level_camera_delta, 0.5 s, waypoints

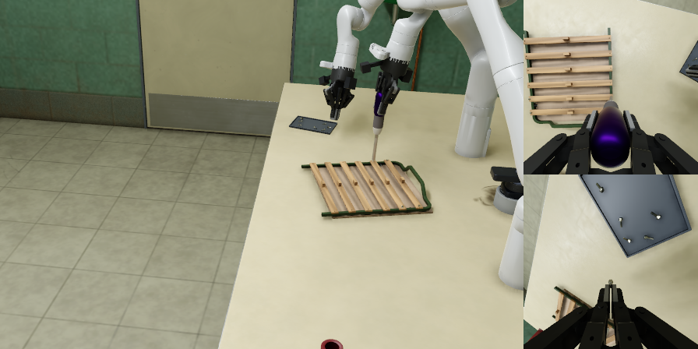R 265 794 1882, -15 92 -37, 78 34 52, 2. L 366 677 1674, -20 98 -2, -11 0 99, 36. Camera 884, 1 48 88, 100 -3 0

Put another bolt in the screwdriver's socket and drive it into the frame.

R508496484498462518498 L500499500500500500464
